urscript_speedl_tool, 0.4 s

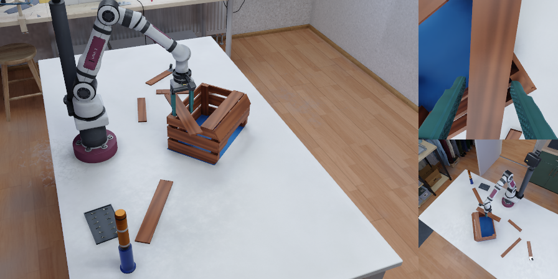R -86 975 1449, -1 100 -1, -92 -1 -39, 57. Camera 1144, 1 61 79, 100 -2 0

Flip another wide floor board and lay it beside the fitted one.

speedl(in_tool([-0.003, 0.001, -0.033, -0.01, 0.05, 0.00]), a=5)
rq_move(59)
